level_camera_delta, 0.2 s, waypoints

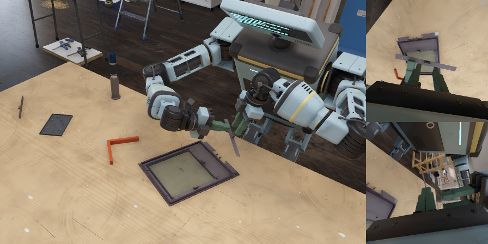R 185 794 1050, 94 29 17, 30 -95 -6, 0. L 216 760 1005, -31 95 6, 16 11 -98, 30. Base. Camera 989, 2 59 80, 100 -4 0

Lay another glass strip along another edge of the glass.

R500500500 L495515502500500502500 B500500500
